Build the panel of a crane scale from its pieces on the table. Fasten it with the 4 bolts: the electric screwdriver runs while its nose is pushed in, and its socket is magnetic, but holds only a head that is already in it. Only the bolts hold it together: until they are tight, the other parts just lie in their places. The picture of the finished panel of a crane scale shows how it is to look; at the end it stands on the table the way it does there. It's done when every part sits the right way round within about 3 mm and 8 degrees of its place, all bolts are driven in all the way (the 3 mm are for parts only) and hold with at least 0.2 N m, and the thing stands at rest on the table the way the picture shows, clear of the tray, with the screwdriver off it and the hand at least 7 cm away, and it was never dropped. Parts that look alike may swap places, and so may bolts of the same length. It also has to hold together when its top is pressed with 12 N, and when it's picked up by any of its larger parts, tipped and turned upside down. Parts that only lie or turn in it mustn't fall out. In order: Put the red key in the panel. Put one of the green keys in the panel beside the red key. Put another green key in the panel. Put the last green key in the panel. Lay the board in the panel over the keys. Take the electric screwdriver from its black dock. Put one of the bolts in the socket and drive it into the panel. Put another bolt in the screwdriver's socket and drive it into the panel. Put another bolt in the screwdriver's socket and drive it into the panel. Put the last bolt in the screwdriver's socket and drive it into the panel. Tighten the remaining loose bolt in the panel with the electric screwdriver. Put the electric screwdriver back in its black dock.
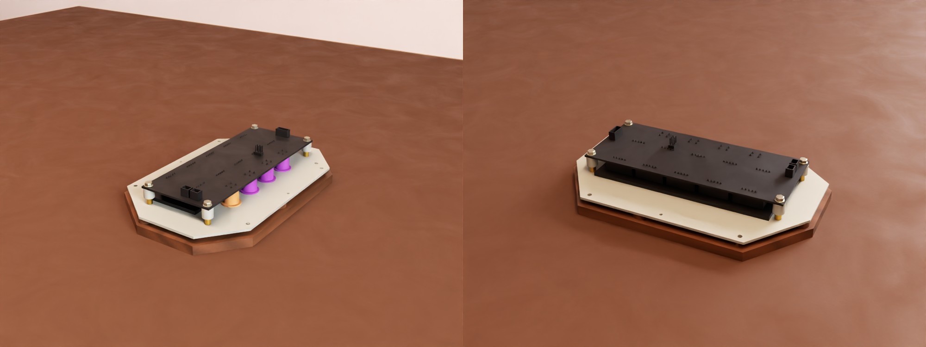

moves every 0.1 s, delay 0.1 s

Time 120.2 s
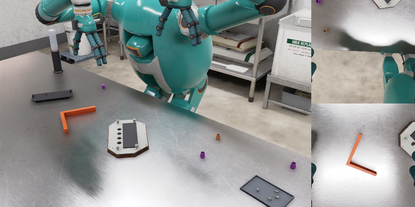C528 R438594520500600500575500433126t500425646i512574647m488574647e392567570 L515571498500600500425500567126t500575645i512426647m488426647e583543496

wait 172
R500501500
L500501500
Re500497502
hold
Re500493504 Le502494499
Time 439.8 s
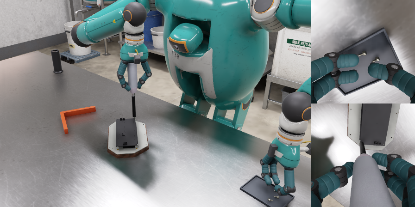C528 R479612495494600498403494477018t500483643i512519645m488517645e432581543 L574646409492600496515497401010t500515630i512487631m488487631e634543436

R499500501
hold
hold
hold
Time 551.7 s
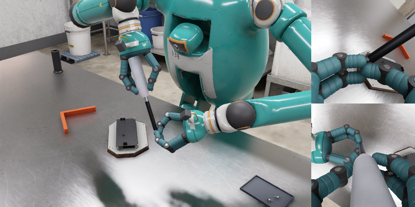C528 R490591447522591465409532525018t500483643i512519645m488516645e436559526 L498622436410538522499449586000t500505628i512496630m488496630e623589439

L501500500
L502500500
hold
L500499500
L499499500
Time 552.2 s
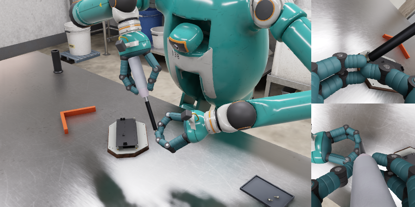C528 R490591447522591465409532525018t500483643i512519645m488516645e436559526 L498622436410538522499449586000t500505628i512496630m488496630e623589439

L499499501
hold
hold
hold
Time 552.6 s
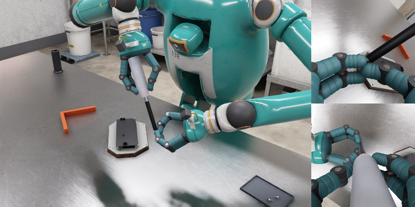C528 R490591447522591465409532525018t500483643i512519645m488516645e436559526 L498622436410538522499449586000t500505628i512496630m488496630e623589438

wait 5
L500501500t500499500m500501500
L500502500
L501503499
L501504498
L502505498t500499500m500501500
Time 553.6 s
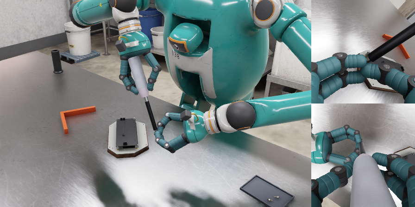C528 R490591447522591465409532525018t500483643i512519645m488516645e436559526 L498623436410538522499449586000t500505629i512496630m488496630e623590439

L502505498t500501500
L502505498
L501504499
L501503499t500499500
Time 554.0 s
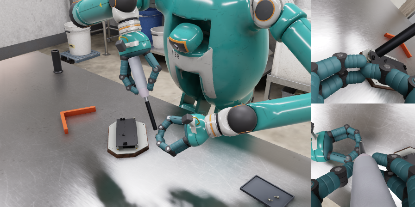C528 R490591447522591465409532525018t500483643i512519645m488516645e436559526 L499625435410538522500449586000t500506629i512496630m488496631e623591440

Li500500501
L500500500
hold
hold
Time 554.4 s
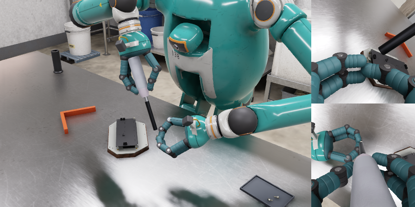C528 R490591447522591465409532525018t500483643i512519645m488516645e436559526 L499625434410538522499449586000t500506629i512496631m488496631e623592440

hold
hold
hold
Lt500498499i500501499m500501499
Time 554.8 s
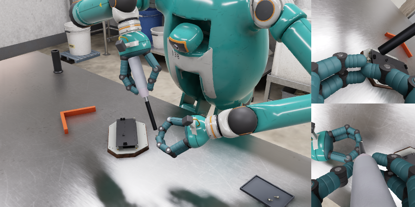C528 R490591447522591465409532525018t500483643i512519645m488516645e436559526 L499625434410538522499449586000t500506629i512496631m488496631e623592440

Lt500497498i500502498m500503498
hold
Li500502499
Lm500502499
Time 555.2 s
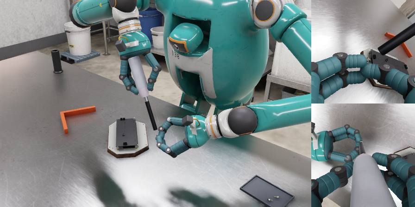C528 R490591447522591465409532525018t500483643i512519645m488516645e436559526 L499625434410538522499449586000t500505629i512496630m488497630e623592440

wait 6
Lt500497498
hold
hold
hold
hold
hold
R500499501
R499497502500502499500
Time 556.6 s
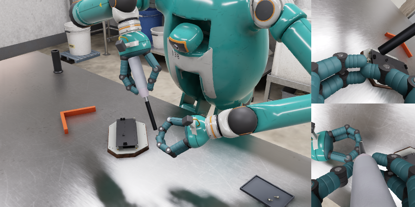C528 R490591447522591465409532525018t500483643i512519645m488516645e436559526 L499625434410538522499449586000t500505629i512496630m488497630e623592440

R499496502500503499500
hold
R500499501
hold
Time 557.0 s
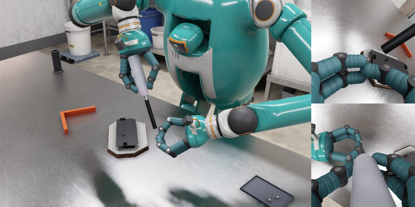C528 R490590448522591464410532528018t500483643i512519645m488516645e436559527 L499625434410538522499449586000t500505629i512496630m488497630e623592440

hold
R500499500
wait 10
L500498500
L500496501
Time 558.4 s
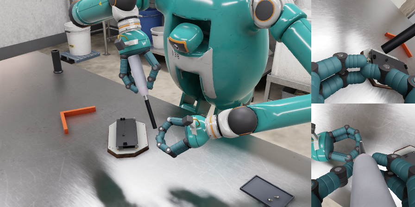C528 R490590447522591464410532528018t500483643i512519645m488516645e436559527 L499625434410538522499449586000t500505629i512496630m488497630e623591440

L499494502500501500500
L498493503
L497493503
L498494502500501500500
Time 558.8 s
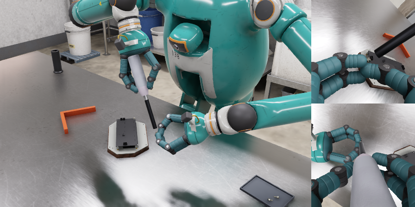C528 R490590447522591464410532528018t500483643i512519645m488516645e436559527 L498622435410538523500449586000t500505629i512496630m488497630e623590439

L499496501
L499497501
L499498501501501499500
L499498500
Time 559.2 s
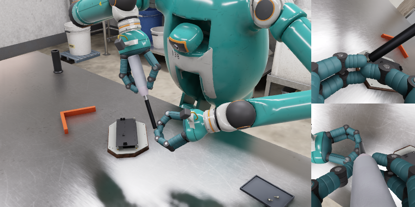C528 R490590447522591464410532528018t500483643i512519645m488516645e436559527 L498621436411538524501449586000t500505629i512496630m488497630e622589438

L500498500500500500500
L501498501
hold
L500500500t500498499
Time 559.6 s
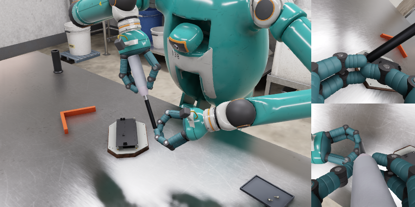C528 R490590448522591464410533528018t500483643i512519645m488516645e436559527 L498620436411538524501449586000t500505629i512496630m488497630e622588438

L499501500499497501500
L499502501498493503500
L499501501497491503500
L501500501498492503500e504486495
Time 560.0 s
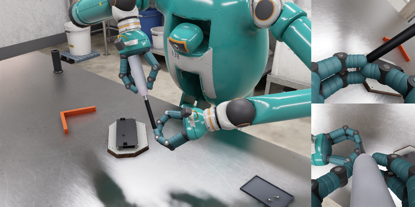C528 R490590448522591464410532528018t500483643i512519645m488516645e436559527 L497621436408536514494451587000t500505629i512496630m488497630e624587438

L501500499499498501500
L501500499501504498500e498500499
L500499499503510496500
L500499499505514495500
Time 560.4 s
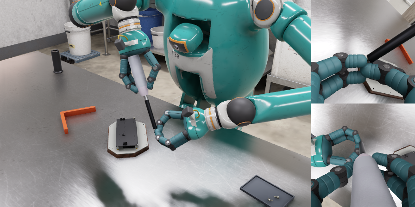C528 R490590447522591464410532528018t500483643i512519645m488516645e436559527 L498621436410538522500449586000t500505629i512496630m488497630e623586437

L500500501505514495500
L500499501503511496500
L500499501501505498500
L500499500499498500500
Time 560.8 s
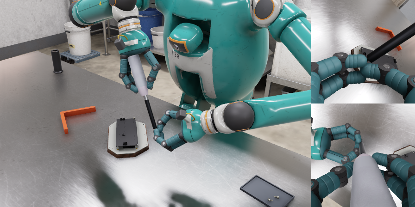C528 R489590447522591465410532528018t500483643i512519645m488516645e436559527 L498621436416541535508446583000t500505629i512496630m488497630e619588436

L500499501498493502500
L500498501497491504500
L500499501498493503500
Rt500526487 L499499501
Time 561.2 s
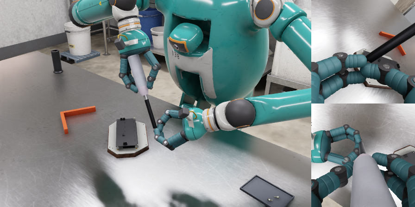C528 R490590448522591464410533528018t500483643i512519645m488516645e436559527 L498620436411539525501448586000t500505629i512496630m488497630e622587437

L499499500500499501500
L500499500
hold
hold
